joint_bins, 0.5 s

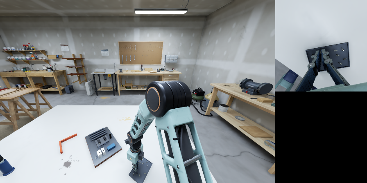R joints -14 31 10 125 -13 25 -25, 389 147 28, 0 -1 -100, 86 -51 1, 5. Torso joints 304. Base. Camera 13 135 719, 93 0 -37, 0 -100 0

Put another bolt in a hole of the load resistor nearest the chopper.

124 123 122 129 138 132 148 0 128 128 128 128
